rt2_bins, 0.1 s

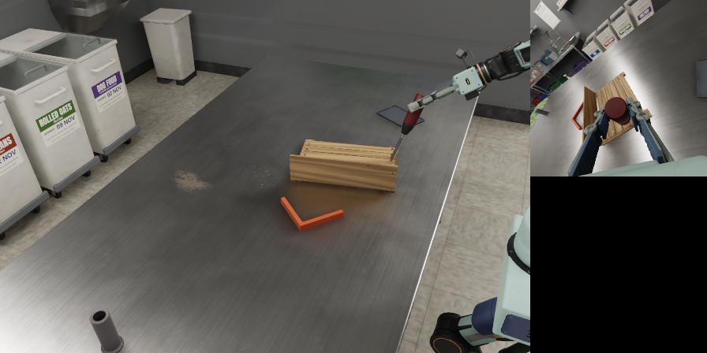R 398 -495 189, 81 26 -53, 6 -93 -37, 36. Base. Camera 194 787 859, 41 -69 -59, -88 -46 -6

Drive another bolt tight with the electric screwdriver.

0 128 127 130 128 128 128 255 128 128 128
